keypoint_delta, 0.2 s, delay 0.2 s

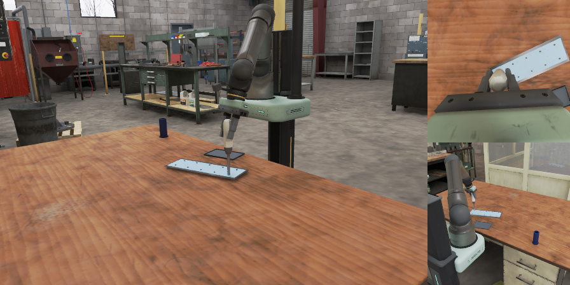R 35 292 1183, -27 94 -20, -61 -1 80, 30. Base. Camera 1209, -1 26 97, 100 3 0

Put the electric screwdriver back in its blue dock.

R499498501485500522519501474
